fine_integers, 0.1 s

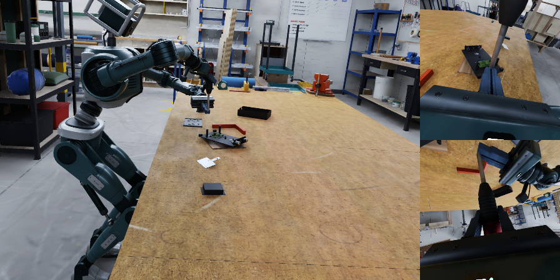R 473 41 253, 56 57 -60, -71 70 0, 34. L 467 48 105, 26 -93 -25, -96 -27 0, 2. Base. Camera 434 -1713 511, 3 95 -30, 100 -1 6
47349,4148,25301,-8669,20744,4328,3363,46652,4823,10496,16157,-12331,12494,170,0,0,0

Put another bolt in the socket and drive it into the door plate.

47401,4202,25201,-7353,21139,3669,9,46629,4797,10643,16110,-12297,12533,0,0,1,0
